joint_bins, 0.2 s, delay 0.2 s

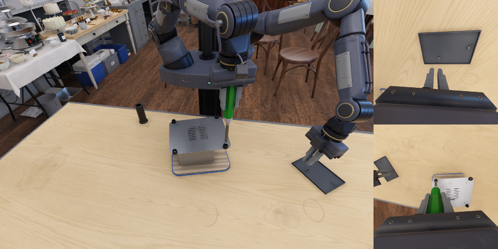R joints -42 70 -4 37 -12 85 22, 529 172 318, 0 -1 -100, 36 -93 1, 27. L joints 51 55 18 75 -20 45 -88, 479 463 63, 11 -26 -96, 85 52 -4, 9. Torso joints 596. Camera 1000 199 657, -71 -25 -66, -26 96 -8

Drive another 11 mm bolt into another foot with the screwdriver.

128 128 128 128 128 128 128 0 128 130 128 126 128 127 127 22 128
